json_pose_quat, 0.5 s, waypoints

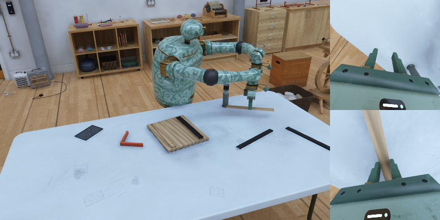R 600 -82 72, 0 0 -100, 24 -97 0, 27. L 565 159 126, 0 1 -100, -19 -98 -1, 41. Base. Camera 956 -1707 893, -46 76 -46, 87 49 -5
{"right": {"position": [0.600, -0.082, 0.072], "rotation": [0.001, -0.993, -0.120, 0.001], "gripper": 0.027}, "left": {"position": [0.565, 0.159, 0.126], "rotation": [0.006, -0.995, 0.096, 0.000], "gripper": 0.041}, "base": [0.000, 0.000, 0.000]}

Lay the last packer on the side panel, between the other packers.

{"right": {"position": [0.600, -0.082, 0.098], "rotation": [0.000, -0.993, -0.120, 0.003], "gripper": 0.000}, "left": {"rotation": [0.006, -0.995, 0.096, -0.001]}}
